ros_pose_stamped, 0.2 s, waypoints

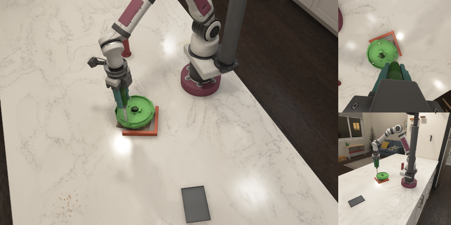R 362 110 167, 0 -1 -100, 76 65 -1, 30. Camera 464 763 943, -23 -56 -80, -92 39 -1
pose: {position: {x: 0.3620, y: 0.1103, z: 0.1674}, orientation: {x: -0.421, y: -0.907, z: 0.003, w: 0.001}}
gripper: {position: 0.0298}

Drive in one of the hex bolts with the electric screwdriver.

gripper: {position: 0.0000}
